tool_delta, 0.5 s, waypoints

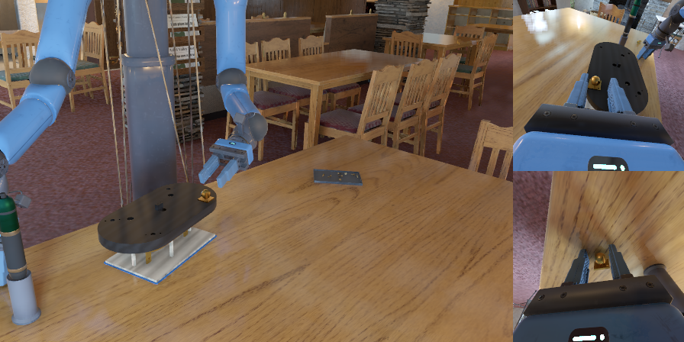R -501 558 766, -2 98 -18, 99 0 -11, 38. L -88 433 996, -42 31 -85, -90 0 44, 38. Base. Camera 573, 1 38 92, 100 -3 0

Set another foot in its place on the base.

R499500502500500500462 L516502507500435497503 B500500500
